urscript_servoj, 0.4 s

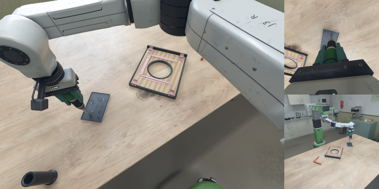R joints 14 88 -97 80 -91 83 -99, 803 252 168, -1 -1 -100, 26 97 -1, 31. Torso joints 407. Base. Head -31 59. Camera 500 160 553, 44 -27 -86, -52 -85 0
servoj([0.2509, 1.5367, -1.6872, 1.4047, -1.5855, 1.4563, -1.7229])
rq_move(171)
set_torso([0.407])
set_base([0.000, 0.000, 0.0000])
set_head([-0.5457, 1.0326])

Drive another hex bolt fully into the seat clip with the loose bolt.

servoj([0.2452, 1.5348, -1.6879, 1.3997, -1.5855, 1.4488, -1.0658])
rq_move(254)
